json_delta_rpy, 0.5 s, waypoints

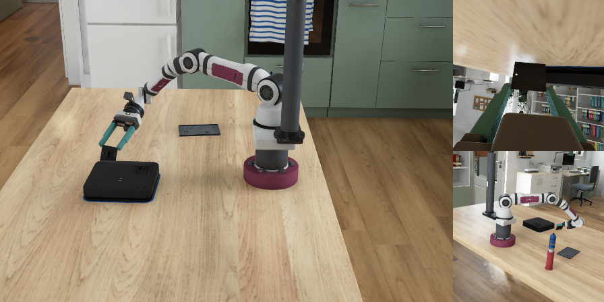R 512 -110 59, 36 84 -40, -92 39 0, 56. Camera 144 1802 893, 0 -91 -41, -100 0 1

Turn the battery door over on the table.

{"arm": {"position": {"x": -6.0, "y": -14.4, "z": -17.6}, "rotation": {"roll": -0.2, "pitch": 0.2, "yaw": 0.0}, "grip": 0.63}}
